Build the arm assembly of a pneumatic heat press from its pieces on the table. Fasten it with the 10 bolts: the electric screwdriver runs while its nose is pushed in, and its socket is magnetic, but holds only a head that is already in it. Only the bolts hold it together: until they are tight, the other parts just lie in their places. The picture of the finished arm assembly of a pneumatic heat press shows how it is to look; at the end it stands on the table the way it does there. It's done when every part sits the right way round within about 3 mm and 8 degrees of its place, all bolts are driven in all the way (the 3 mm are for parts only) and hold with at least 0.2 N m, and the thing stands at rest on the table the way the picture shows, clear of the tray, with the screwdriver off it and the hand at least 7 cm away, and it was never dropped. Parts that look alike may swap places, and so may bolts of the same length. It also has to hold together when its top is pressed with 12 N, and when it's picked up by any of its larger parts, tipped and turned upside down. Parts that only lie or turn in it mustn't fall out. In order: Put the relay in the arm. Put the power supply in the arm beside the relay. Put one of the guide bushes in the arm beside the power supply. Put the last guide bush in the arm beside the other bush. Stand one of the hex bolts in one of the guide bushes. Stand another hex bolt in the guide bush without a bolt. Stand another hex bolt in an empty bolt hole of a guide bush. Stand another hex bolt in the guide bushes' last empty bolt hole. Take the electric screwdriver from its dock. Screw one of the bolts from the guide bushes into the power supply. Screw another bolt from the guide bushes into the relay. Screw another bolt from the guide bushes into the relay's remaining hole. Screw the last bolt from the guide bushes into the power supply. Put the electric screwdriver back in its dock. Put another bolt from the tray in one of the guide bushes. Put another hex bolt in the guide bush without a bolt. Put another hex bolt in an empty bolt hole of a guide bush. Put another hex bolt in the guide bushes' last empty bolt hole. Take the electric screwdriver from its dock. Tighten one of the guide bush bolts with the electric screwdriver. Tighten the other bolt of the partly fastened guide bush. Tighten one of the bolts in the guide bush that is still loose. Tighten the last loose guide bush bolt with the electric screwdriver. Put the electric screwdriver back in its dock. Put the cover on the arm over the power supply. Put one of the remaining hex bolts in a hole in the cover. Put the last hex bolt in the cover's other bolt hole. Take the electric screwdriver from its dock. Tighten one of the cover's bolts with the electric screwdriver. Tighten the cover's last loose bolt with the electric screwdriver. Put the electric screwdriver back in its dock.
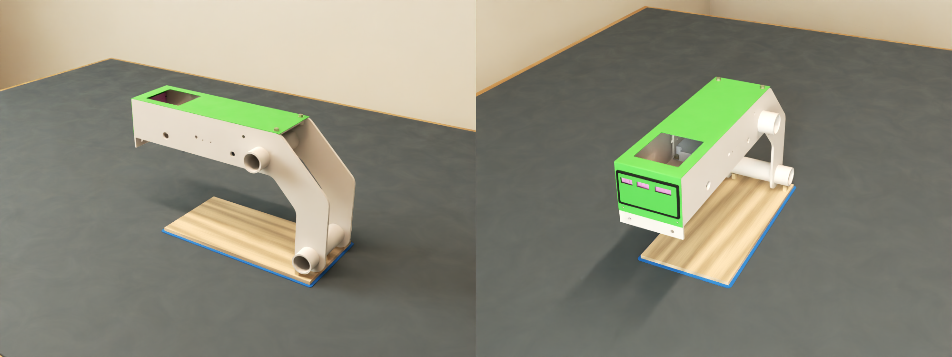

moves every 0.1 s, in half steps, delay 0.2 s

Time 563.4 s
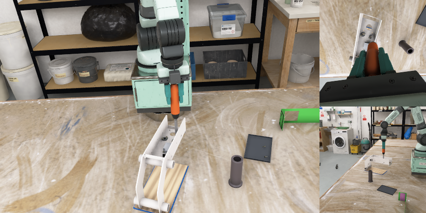C532 R503633465500600499599500512029e491525529

R500506502
hold
hold
R500508500
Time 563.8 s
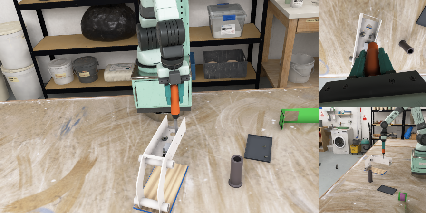C532 R503633465500600499599500512029e491525529

hold
hold
hold
hold
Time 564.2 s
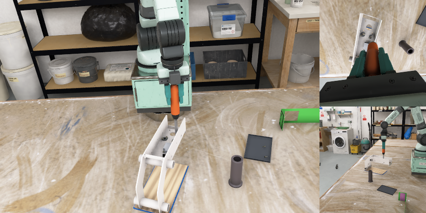C532 R503634465500600499599500512029e491525529

hold
hold
hold
hold
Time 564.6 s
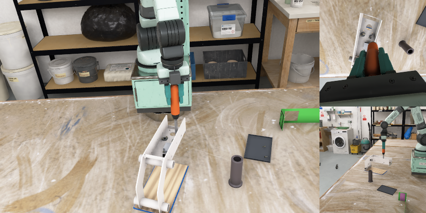C532 R503634465500600499599500513029e491525529

hold
hold
hold
hold
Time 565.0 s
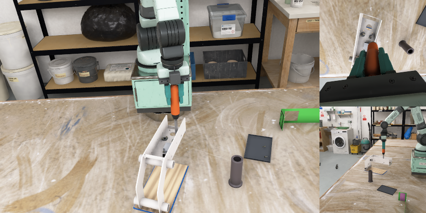C532 R503634465500600499599500512029e491525529

R500508502
hold
hold
hold
hold
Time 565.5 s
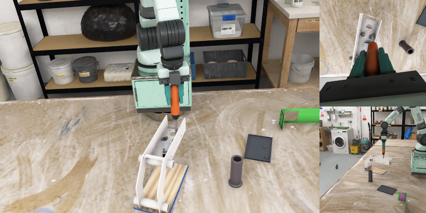C532 R503634465500600499599500512029e491525529

hold
hold
Re492502495
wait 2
R500492500
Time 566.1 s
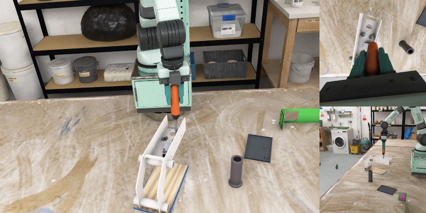C532 R503634465500600499599500512029e490525529

R498474502
R487468507
R469466511
R461480513
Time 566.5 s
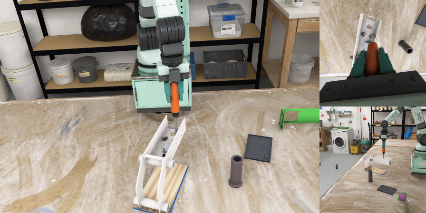C532 R502630466500600499599500512029e489524532

R461496513
R473506508
R488510503
R498510500
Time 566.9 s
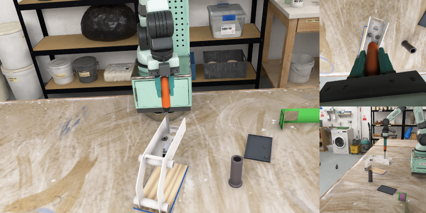C532 R494628468500600499599500512029e487522535

R500506500
R500502500
hold
hold
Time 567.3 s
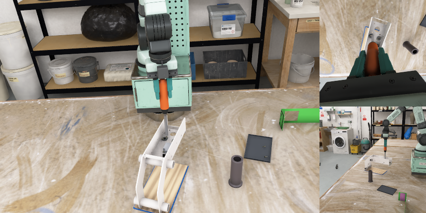C532 R494630468500600499599500512029e487523534

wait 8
R500500500
R498502500
R498502500
R498502500
R500504500
